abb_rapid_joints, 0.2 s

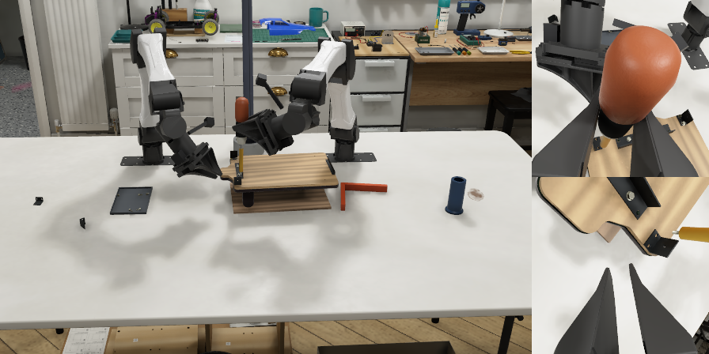R joints 16 10 107 40 60 47, 378 -94 107, 19 57 -80, 36 72 60, 16. L joints 24 29 71 68 28 101, 383 -33 243, -27 -85 -46, -94 33 -5, 30. Camera 1876 -40 835, -90 5 -44, 5 100 0
T_ROB_R: MoveAbsJ [15.7,9.5,107.3,40.2,60.1,46.8], vmax, fine, tool0;
T_ROB_R: g_MoveTo 16.5;
T_ROB_L: MoveAbsJ [24.3,28.6,71.2,67.8,27.9,100.8], vmax, fine, tool0;
T_ROB_L: g_MoveTo 29.5;

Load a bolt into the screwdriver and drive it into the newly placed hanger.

T_ROB_R: MoveAbsJ [15.7,9.5,107.3,39.6,61.0,46.1], vmax, fine, tool0;
T_ROB_L: MoveAbsJ [24.4,29.1,70.8,67.8,27.9,101.1], vmax, fine, tool0;
T_ROB_L: g_MoveTo 19.5;
